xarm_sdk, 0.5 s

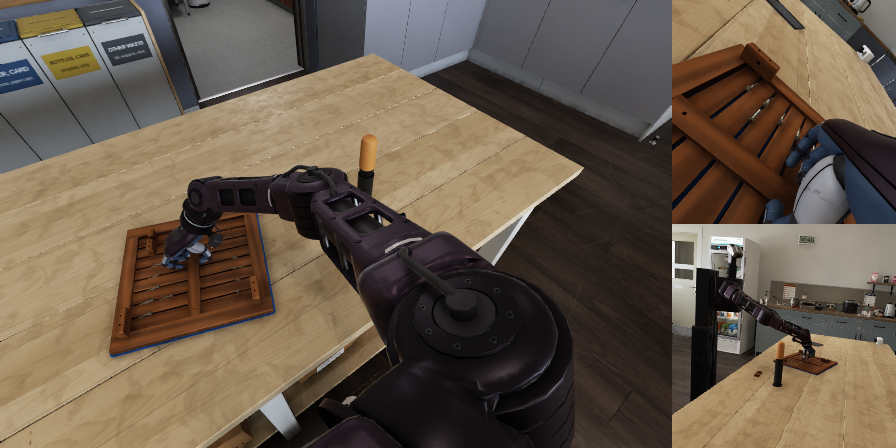R 595 -162 780, -5 -1 -100, 56 83 -3, 21, tips 13 16 91, 14 63 92, 5 37 62, -8 34 55, -18 33 50. Base. Head -51 50. Camera 100 -62 1391, 41 -50 -77, -77 -63 0
arm.set_servo_cartesian([595.2, -162.3, 780.3, -178.0, -1.9, 145.6])
arm.set_gripper_position(220)
arm.move_thumb(13.2, 16.2, 91.0)
arm.move_index(13.5, 62.7, 91.5)
arm.move_middle(5.3, 36.6, 62.2)
arm.move_ring(-8.1, 34.0, 55.5)
arm.move_little(-18.1, 33.1, 50.0)
base.move(0.0, 0.0, 0.0)
head.move(-50.7, 50.0)

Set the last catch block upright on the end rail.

arm.set_servo_cartesian([595.5, -162.0, 799.2, -178.0, -1.9, 145.6])
arm.set_gripper_position(222)
arm.move_thumb(13.2, 16.0, 90.9)
arm.move_index(13.5, 62.8, 91.5)
arm.move_middle(5.3, 36.6, 62.3)
arm.move_ring(-8.1, 34.0, 54.7)
arm.move_little(-18.1, 33.1, 50.1)
